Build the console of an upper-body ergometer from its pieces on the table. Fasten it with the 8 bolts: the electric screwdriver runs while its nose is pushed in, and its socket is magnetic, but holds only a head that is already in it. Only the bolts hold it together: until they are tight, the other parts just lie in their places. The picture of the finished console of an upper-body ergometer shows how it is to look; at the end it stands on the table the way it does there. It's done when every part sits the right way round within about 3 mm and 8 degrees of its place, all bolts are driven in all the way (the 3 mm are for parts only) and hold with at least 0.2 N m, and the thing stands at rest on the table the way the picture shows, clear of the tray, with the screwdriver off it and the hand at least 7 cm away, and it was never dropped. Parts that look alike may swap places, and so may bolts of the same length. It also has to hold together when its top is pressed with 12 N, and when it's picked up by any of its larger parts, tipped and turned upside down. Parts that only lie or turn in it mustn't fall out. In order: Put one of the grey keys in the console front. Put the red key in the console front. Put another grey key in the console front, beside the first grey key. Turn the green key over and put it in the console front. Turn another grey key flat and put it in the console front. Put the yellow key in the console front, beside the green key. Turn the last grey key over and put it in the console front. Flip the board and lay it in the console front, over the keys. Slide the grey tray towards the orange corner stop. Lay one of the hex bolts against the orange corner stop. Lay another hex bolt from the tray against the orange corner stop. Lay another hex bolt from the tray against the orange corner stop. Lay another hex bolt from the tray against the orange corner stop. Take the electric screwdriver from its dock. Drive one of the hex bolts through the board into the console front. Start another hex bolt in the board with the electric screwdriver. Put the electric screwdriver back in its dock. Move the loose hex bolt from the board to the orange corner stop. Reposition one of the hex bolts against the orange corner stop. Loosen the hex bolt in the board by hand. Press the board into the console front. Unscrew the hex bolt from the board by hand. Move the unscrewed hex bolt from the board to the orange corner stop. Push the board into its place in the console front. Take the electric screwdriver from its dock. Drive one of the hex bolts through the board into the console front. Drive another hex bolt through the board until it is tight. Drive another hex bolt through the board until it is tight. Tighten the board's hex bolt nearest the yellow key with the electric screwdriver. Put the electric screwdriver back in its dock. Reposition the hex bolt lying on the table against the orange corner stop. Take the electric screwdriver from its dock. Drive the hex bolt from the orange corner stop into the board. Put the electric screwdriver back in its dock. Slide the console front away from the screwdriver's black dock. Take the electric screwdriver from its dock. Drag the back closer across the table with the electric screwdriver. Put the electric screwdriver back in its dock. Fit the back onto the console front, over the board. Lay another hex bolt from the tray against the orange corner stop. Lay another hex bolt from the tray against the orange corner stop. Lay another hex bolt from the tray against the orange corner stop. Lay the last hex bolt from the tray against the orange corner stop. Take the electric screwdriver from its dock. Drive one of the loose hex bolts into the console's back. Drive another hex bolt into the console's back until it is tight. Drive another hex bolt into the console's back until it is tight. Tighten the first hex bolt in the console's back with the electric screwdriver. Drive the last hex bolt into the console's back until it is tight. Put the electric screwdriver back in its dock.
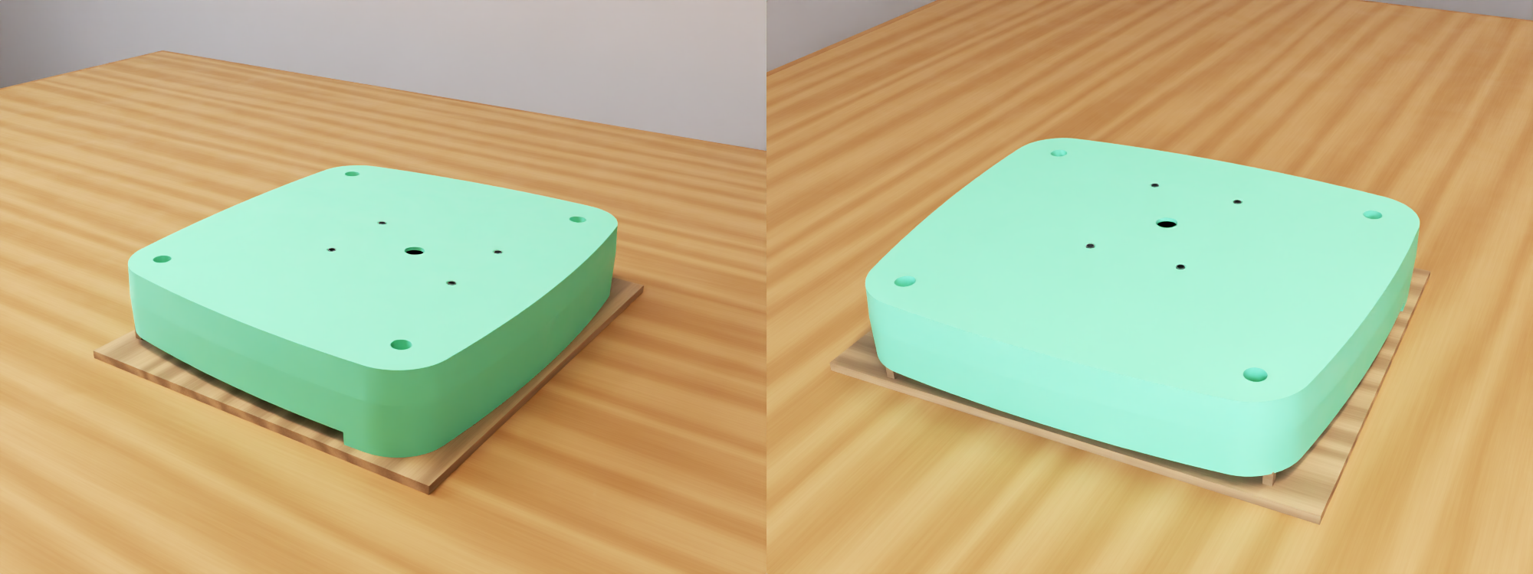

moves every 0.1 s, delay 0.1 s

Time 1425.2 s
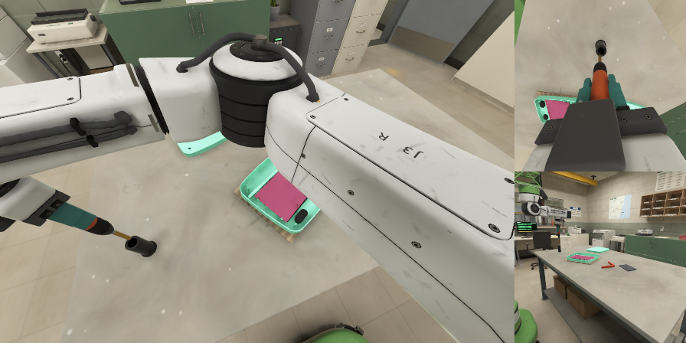C556 R414581277500600501406499535030e497530296 E480556

hold
hold
hold
hold
hold
